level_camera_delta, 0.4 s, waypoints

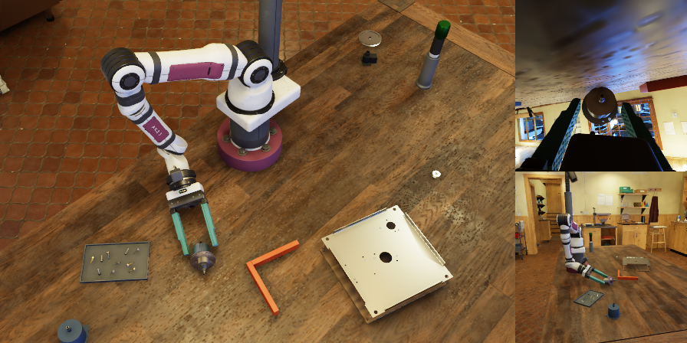R -111 1090 622, 30 37 -88, 94 -25 22, 56. Camera 1880, 1 79 61, 100 -2 0

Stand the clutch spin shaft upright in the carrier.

R505506485500500500500
